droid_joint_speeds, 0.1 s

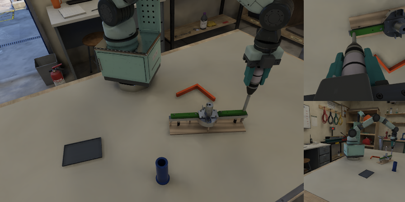R joints -71 50 4 72 -4 59 58, 171 544 228, 0 1 -100, 32 -95 0, 37. Camera 799 422 670, -68 -28 -68, -32 94 -7

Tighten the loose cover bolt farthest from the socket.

[0.00, -0.02, 0.00, 0.03, 0.00, -0.02, 0.01, 0.72]
